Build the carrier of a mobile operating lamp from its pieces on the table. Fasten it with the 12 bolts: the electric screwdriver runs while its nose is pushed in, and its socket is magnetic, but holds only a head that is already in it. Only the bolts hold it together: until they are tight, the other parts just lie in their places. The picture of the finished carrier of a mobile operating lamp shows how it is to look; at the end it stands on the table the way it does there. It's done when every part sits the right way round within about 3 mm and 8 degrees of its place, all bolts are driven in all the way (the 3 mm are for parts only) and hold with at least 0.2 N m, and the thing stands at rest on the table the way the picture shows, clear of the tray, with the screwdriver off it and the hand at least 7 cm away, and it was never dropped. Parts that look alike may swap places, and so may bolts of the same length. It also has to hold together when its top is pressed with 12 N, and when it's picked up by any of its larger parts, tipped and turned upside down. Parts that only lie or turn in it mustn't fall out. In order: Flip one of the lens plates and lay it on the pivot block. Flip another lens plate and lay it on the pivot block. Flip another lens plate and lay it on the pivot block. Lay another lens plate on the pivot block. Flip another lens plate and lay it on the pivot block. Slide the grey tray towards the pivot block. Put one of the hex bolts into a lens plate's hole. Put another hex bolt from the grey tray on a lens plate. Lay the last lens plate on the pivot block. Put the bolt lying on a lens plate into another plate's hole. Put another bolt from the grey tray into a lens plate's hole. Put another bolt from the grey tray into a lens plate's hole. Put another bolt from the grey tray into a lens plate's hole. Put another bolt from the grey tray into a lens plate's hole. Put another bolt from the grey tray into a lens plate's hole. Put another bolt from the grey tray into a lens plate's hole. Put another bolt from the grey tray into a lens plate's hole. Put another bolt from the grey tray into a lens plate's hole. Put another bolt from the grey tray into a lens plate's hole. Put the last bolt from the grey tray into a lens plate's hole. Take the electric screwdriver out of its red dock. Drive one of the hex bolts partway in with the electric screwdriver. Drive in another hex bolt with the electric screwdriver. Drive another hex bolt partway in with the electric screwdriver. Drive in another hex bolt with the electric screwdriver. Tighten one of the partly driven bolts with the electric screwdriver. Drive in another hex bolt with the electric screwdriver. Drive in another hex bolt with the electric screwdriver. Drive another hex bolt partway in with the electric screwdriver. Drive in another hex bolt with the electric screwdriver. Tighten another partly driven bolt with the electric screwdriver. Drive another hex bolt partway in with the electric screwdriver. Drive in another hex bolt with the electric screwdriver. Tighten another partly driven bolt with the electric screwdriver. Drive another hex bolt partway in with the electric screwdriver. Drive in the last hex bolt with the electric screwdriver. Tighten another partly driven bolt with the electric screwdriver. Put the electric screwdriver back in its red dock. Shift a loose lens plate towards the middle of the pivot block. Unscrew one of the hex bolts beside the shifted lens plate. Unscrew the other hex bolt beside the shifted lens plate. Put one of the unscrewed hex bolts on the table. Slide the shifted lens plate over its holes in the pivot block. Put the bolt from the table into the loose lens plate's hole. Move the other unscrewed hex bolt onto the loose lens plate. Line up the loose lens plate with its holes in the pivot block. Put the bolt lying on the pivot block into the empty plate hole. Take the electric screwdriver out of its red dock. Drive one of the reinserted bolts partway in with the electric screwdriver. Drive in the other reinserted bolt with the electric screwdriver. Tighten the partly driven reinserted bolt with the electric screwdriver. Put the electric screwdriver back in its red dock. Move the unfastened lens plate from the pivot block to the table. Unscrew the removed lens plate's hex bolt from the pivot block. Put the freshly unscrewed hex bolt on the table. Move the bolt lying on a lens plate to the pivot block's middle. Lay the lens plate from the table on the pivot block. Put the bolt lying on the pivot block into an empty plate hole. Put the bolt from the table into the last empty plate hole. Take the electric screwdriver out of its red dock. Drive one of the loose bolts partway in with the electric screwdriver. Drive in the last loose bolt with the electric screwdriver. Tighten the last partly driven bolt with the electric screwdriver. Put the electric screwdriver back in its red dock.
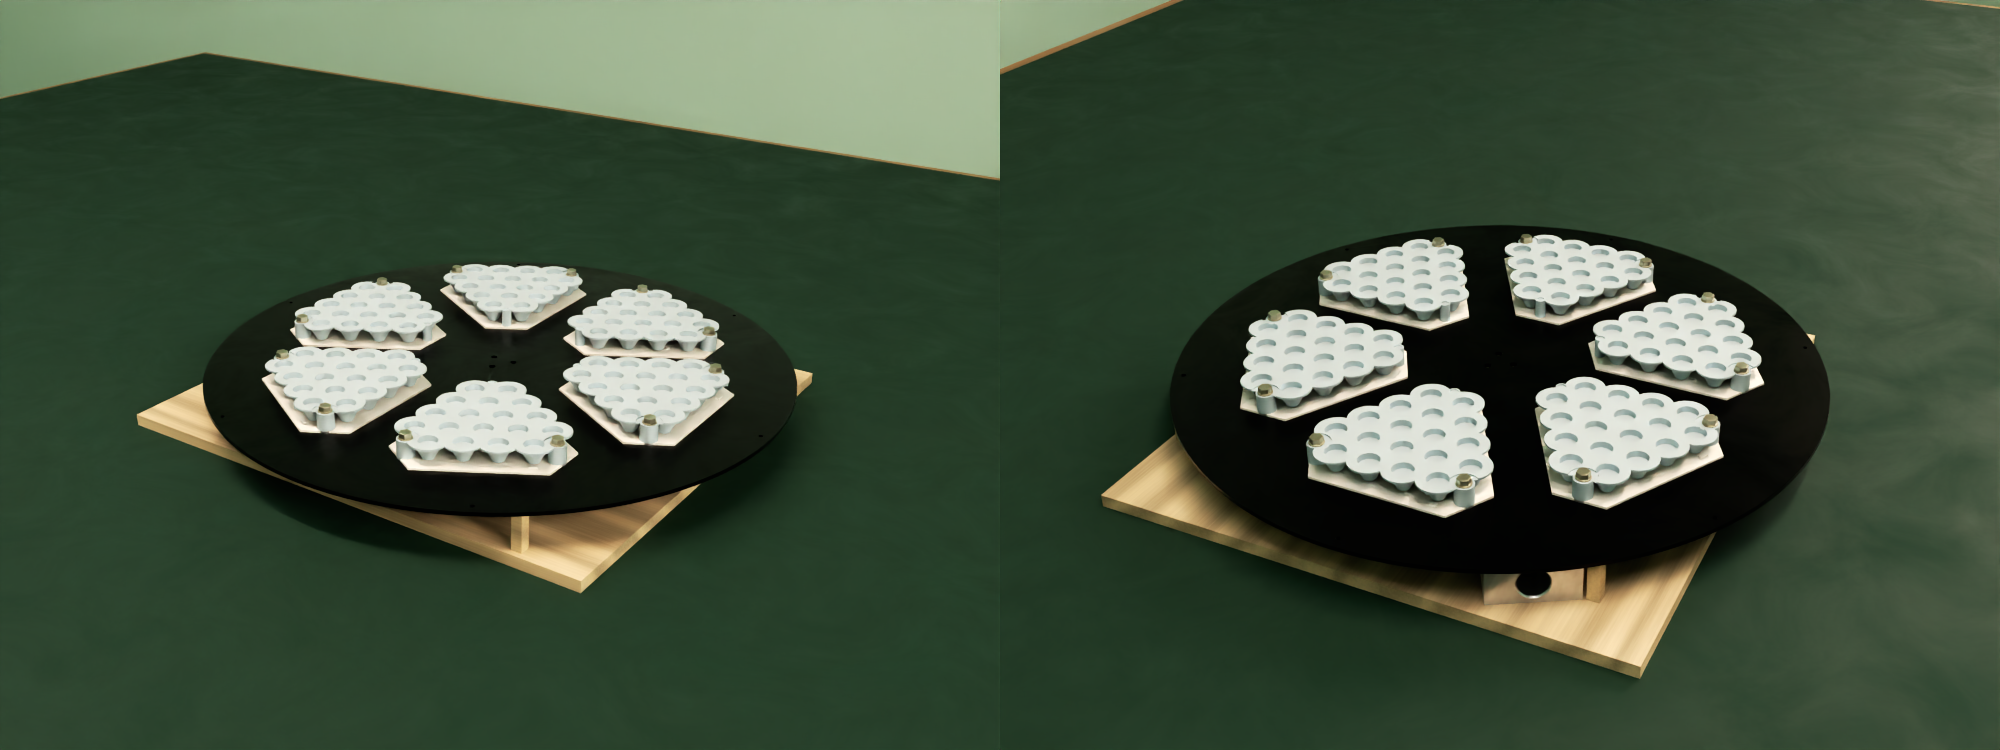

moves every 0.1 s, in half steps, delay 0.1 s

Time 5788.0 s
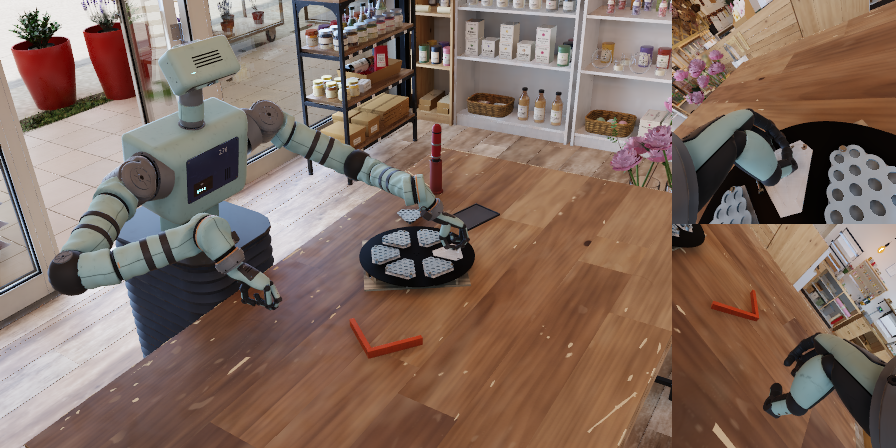C529 R444717553502600500589498454018t514518591i514560592m505536562e351683546 L564743643502597475403496477000t515466590i517456591m506463557e502708712

L499496501
hold
hold
hold
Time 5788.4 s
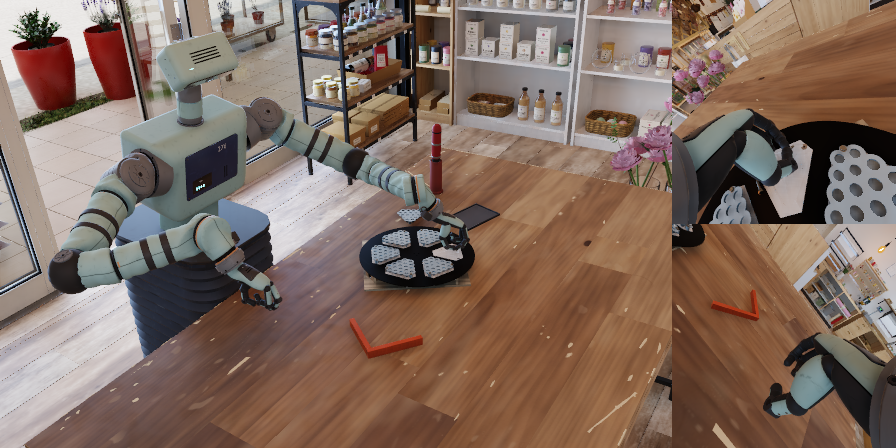C529 R444717553502600500589498454018t514518591i514560592m505536562e351683546 L564744643501597475403496477000t515466590i517456591m506463557e501707712

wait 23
Lt500499499
hold
hold
hold
hold
hold
hold
hold
hold
hold
hold
hold
L499492501
L499488501
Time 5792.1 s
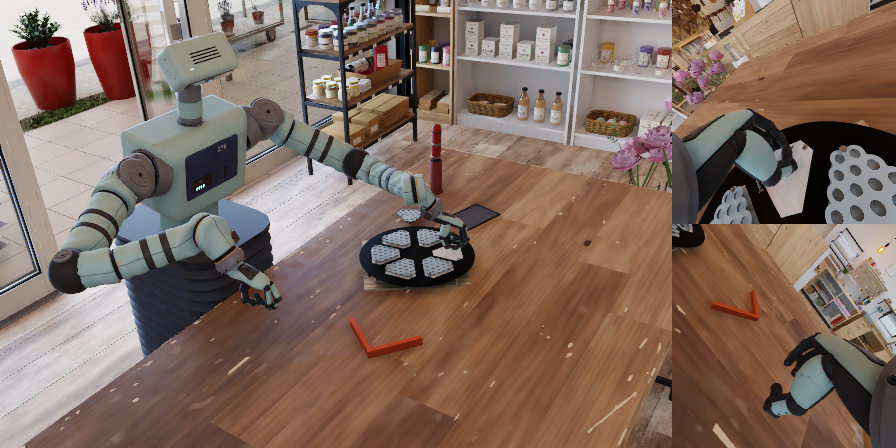C529 R444717553502600500589498454018t514518591i514560592m505536562e351683546 L564743643501597475403496477000t515467590i517456591m506463557e501707712

L500482503
L499478504
L497480503
L497484503
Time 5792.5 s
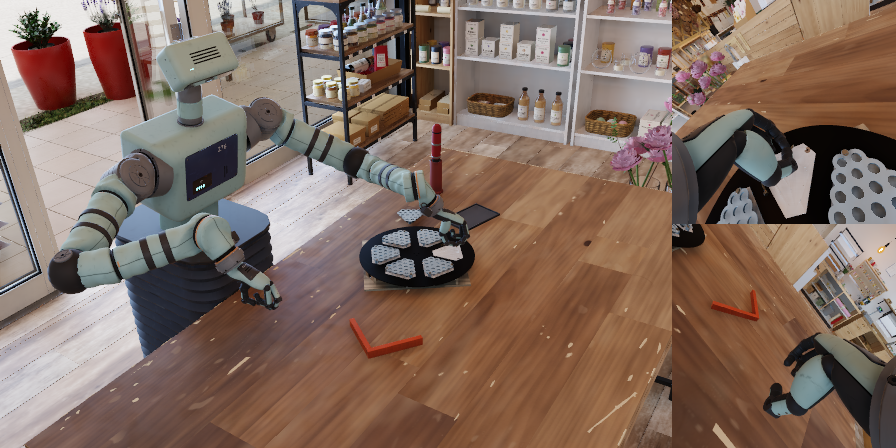C529 R444717553502600500589498454018t514518591i514560592m505536562e351683546 L564740643502597475403496477000t515467590i517456591m506463557e502706712

hold
L499494501
hold
hold
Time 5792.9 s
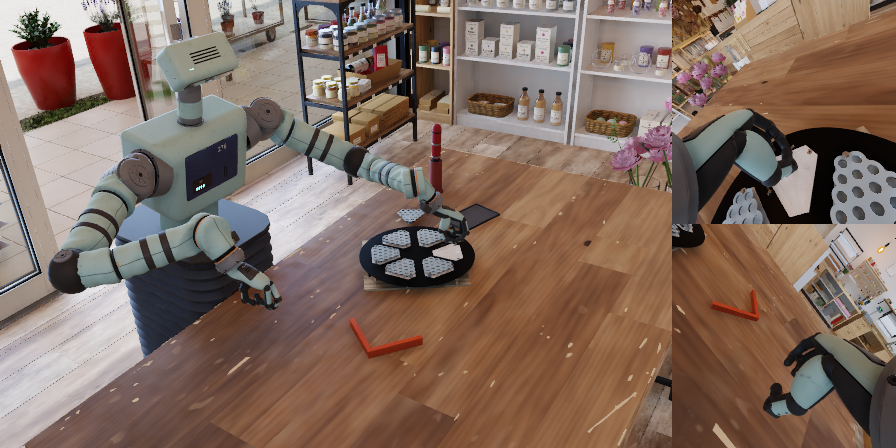C529 R444717553502600500589498454018t514518591i514560592m505536562e351683546 L564738643502597475403496477000t515467590i517456591m506463557e502706713

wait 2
B501505500
B502518500
B503533500
B504544500
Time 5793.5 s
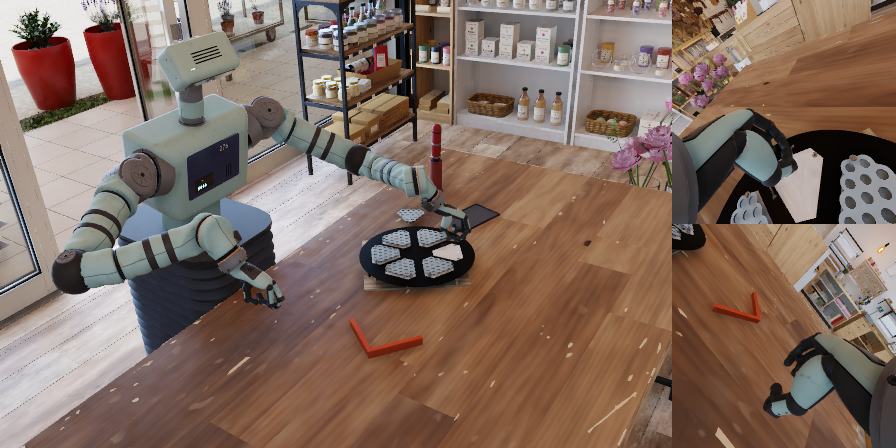C529 R448718557502600500589498454018t514518591i514560592m505536562e357683552 L569738647502597475403496477000t515467590i517456591m506463557e507706718

B505548501
B504545501
B503534500
B502518500
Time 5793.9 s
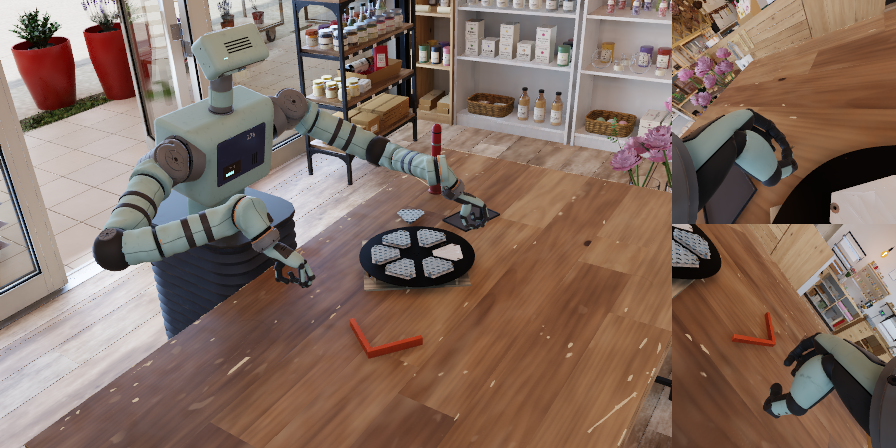C529 R464717574501600499589499454018t514518591i514560592m505536562e369683566 L584739664501597474403495477000t515467590i517456591m506463557e520706732

hold
hold
hold
hold
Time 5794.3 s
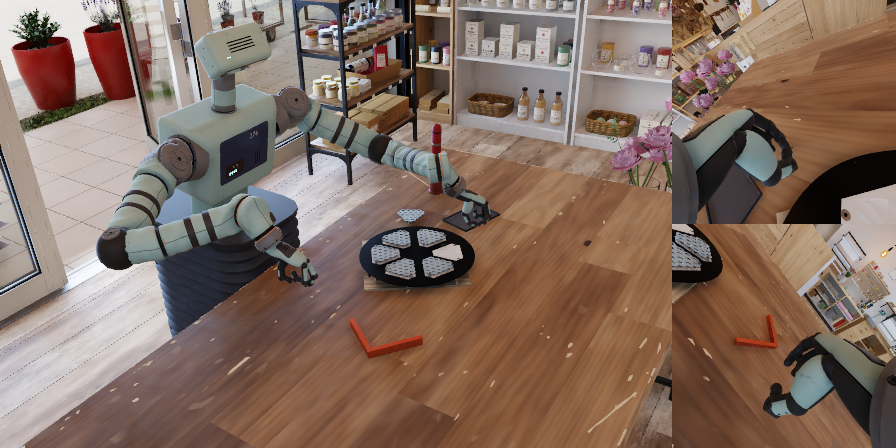C529 R463717573502600500589498454018t514518591i514560592m505536562e370683567 L583738663502597475403496477000t515467590i517456591m506463557e521706733

hold
hold
hold
hold
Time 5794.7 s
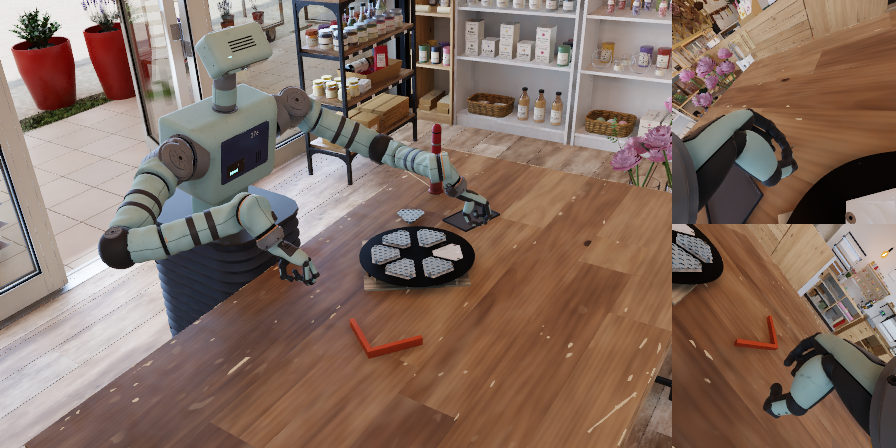C529 R464717574502600500589498454018t514518591i514560592m505536562e370683567 L583739664502597475403496477000t515467590i517456591m506463557e521706733

hold
hold
hold
hold
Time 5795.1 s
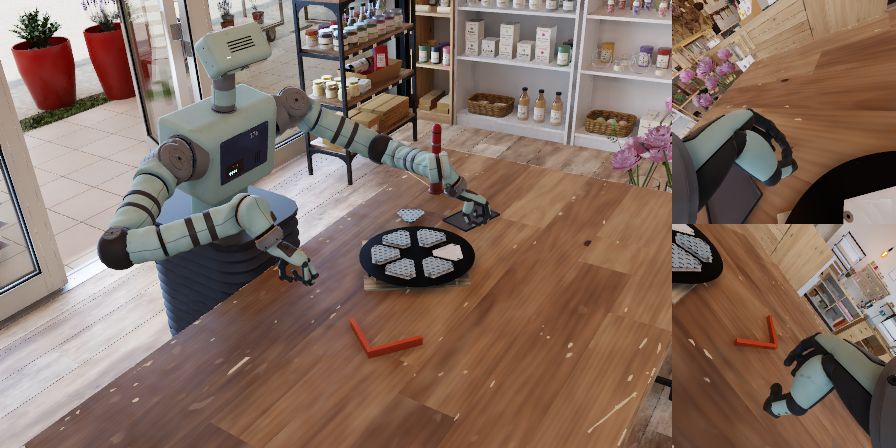C529 R463717574502600500589498454018t514518591i514560592m505536562e370683567 L583739664502597475403496477000t515467590i517456591m506463557e521706733

hold
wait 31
L499496501500498500500
L499496501500494500500
L499496501500488500500
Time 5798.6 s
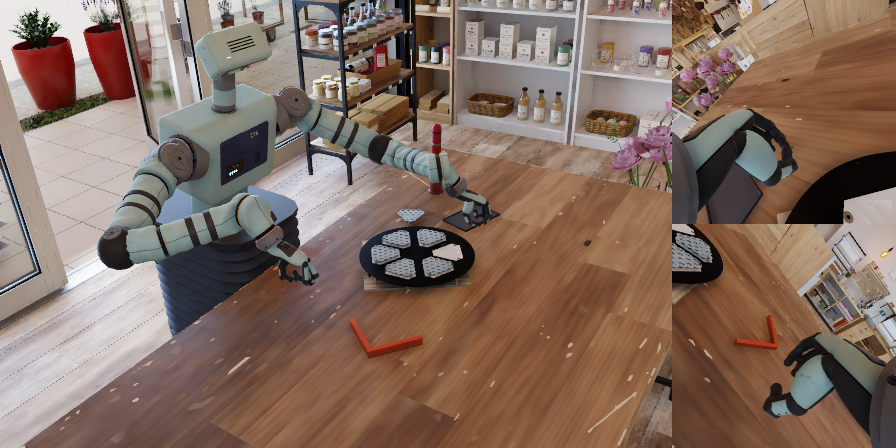C529 R463717574502600500589498454018t514518591i514560592m505536562e370683567 L583738664502597475403496475000t515467590i517456591m506463557e521706733

L500496503500482500500
L500496503500478500500
L499496501500476500500
L499498501500474500500
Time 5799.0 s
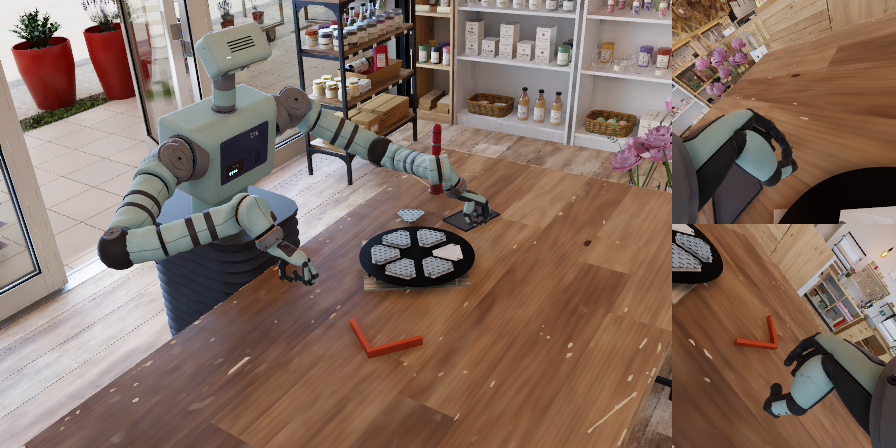C529 R463717574502600500589498454018t514518591i514560592m505536562e370683567 L583738664506597475408495460000t515466590i517456591m506463557e520707728

L500498506501474499500
L501498504501474499500
L500498503500474500500
L499498501500474500500
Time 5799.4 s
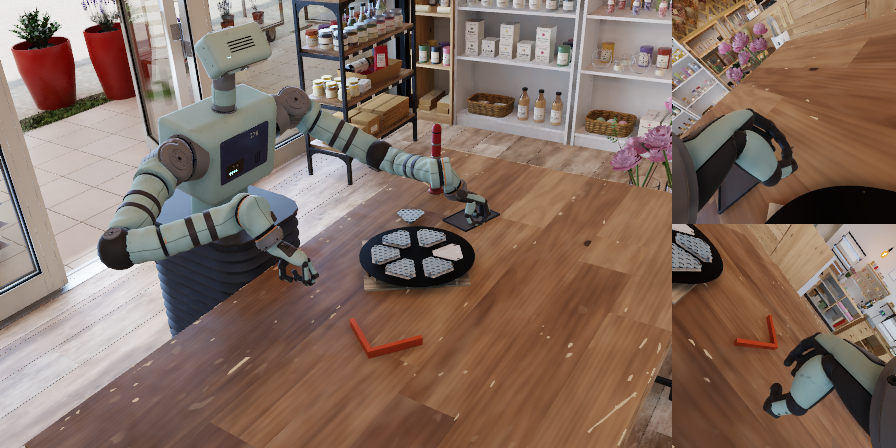C529 R463717574502600500589498454018t514518591i514560592m505536562e370683567 L584739665511597477418495442000t515466590i517456591m506463557e519708722

L501496501500474500500
L503496503499474499500
L500498503501474499500
L500498503501474499500
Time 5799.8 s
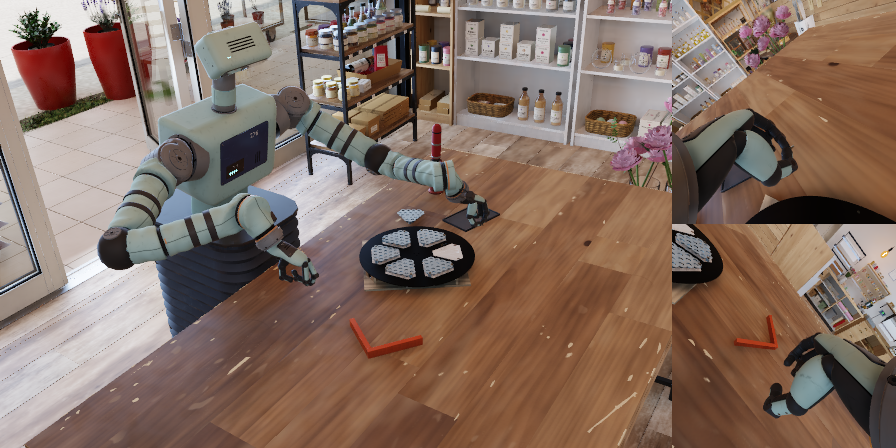C529 R463717574502600500589498454018t514518591i514560592m505536562e370683567 L584739665515597480432495427000t515466590i517456591m506463557e518707716

L501498501500474500500
L501498504500474500500
L500496506500474500500
L499498504500474500500
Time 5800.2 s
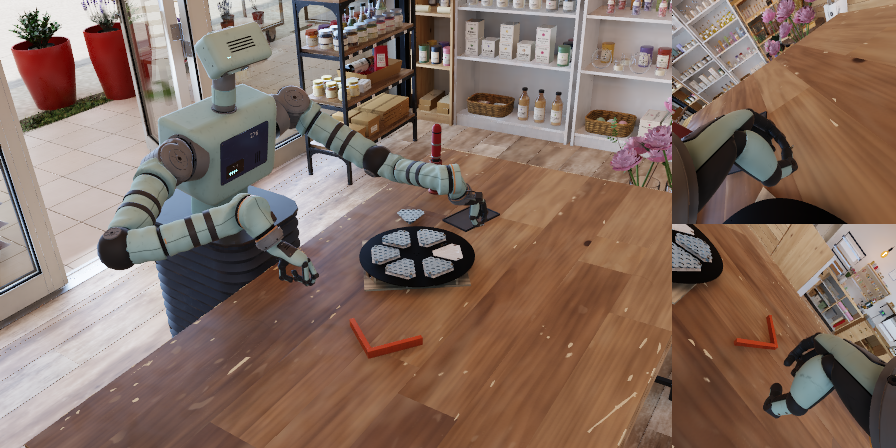C529 R463717574502600500589498454018t514518591i514560592m505536562e370683567 L584739665519597483448495415000t515466590i517456591m506463557e516705709

L500496503501474499500
L500496503501474499500
L499498504500474500500
L500496503499474499500
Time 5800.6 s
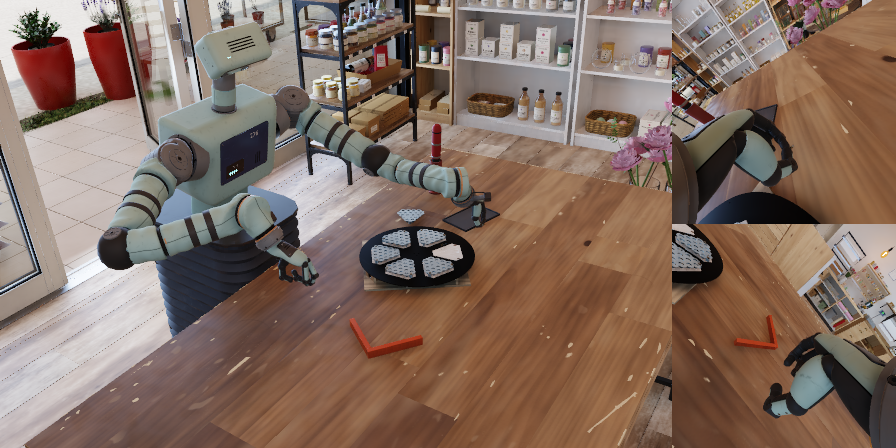C529 R463717573502600500589498454018t514518591i514560592m505536562e370683567 L585739666522597488466496406000t515466590i517456591m506463557e516700701

L500496503499474499500
L501496504500476500500
L500496503500478500500
L497494506500482500500e484404432
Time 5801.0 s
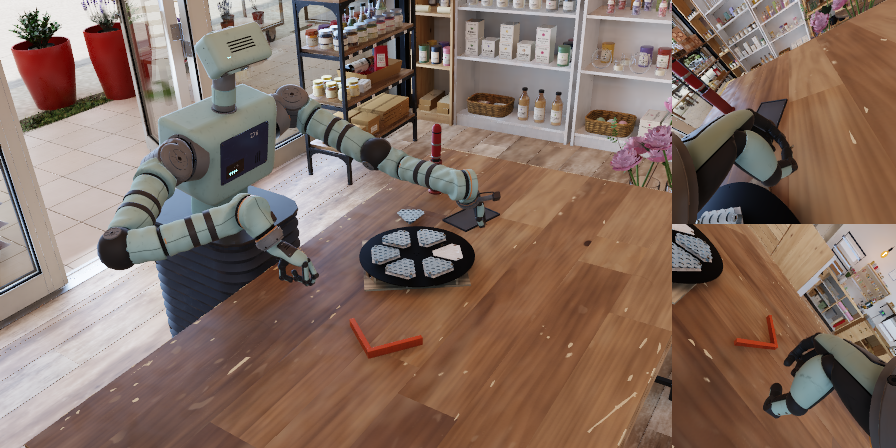C529 R463717574502600500589498454018t514518591i514560592m505536562e370683567 L585739665524597492485495401000t515466590i517456591m506463557e515689692

L496490510500490500500
hold
hold
hold
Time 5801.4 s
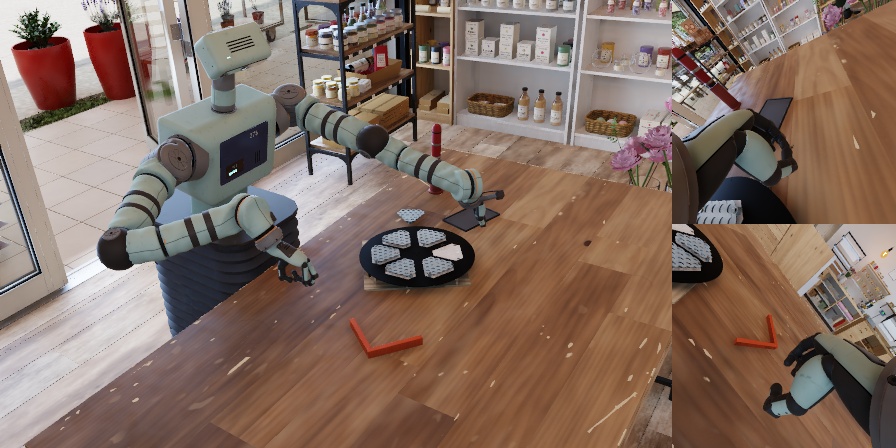C529 R463717573502600500589498454018t514518591i514560592m505536562e370683567 L585739665525597493489495401000t515466590i517456591m506463557e513680686

hold
hold
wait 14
Lt500498500
hold
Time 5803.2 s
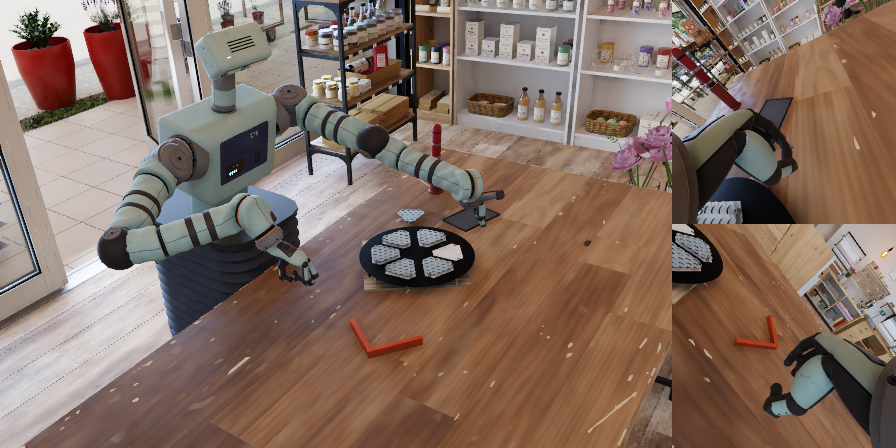C529 R463717573502600500589498454018t514518591i514560592m505536562e370683567 L585739666524597493489496401000t515466590i517456591m506463557e513680686

hold
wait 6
Lt500498499
hold
hold
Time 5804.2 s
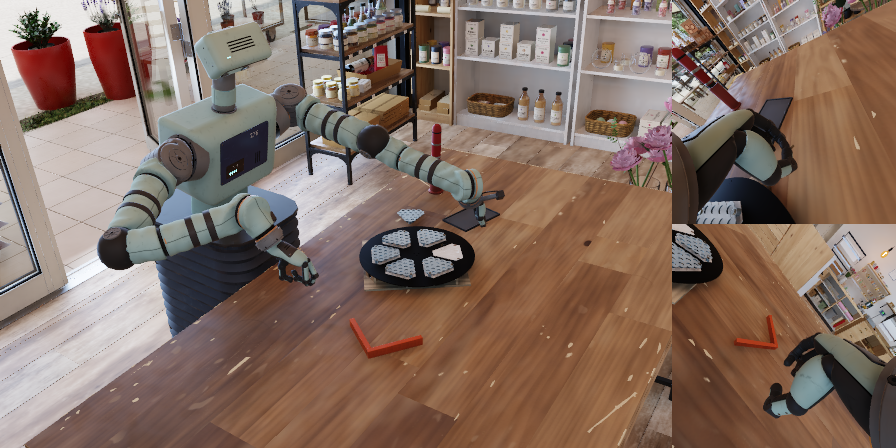C529 R463717573502600500589498454018t514518591i514560592m505536562e370683567 L585739666524597493489496401000t515466591i517456591m506463557e513680686

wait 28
Li499501500
hold
hold
hold
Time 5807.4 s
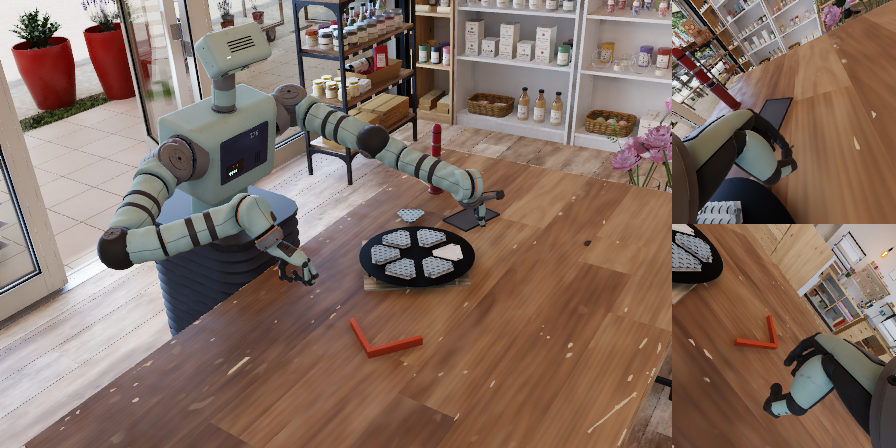C529 R463717573502600500589498454018t514518591i514560592m505536562e370683567 L585739666524597493489496401000t515466591i516456591m506463557e513680686

Li500502499
hold
hold
hold
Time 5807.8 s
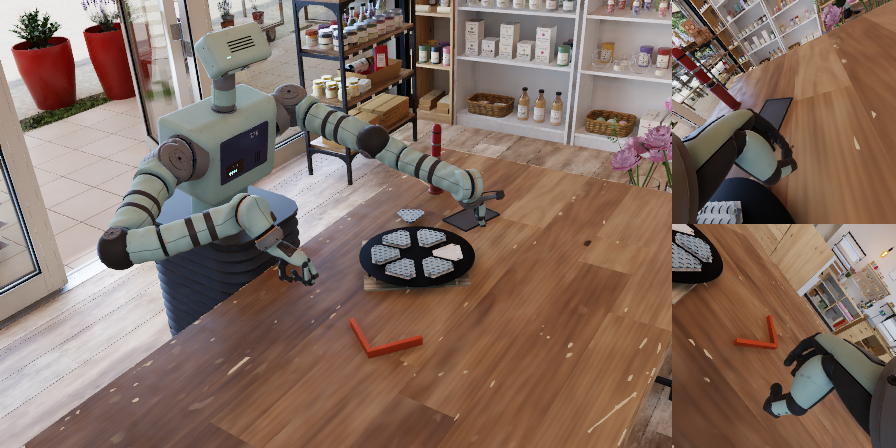C529 R463717573502600500589498454018t514518591i514560592m505536562e370683567 L585739666524597493489496401000t515466591i516456591m506463557e513680686

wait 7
L494498503500502500500e504520513
L496498504500506500500e511550534
L496498507500512500500
L498496510499518499500
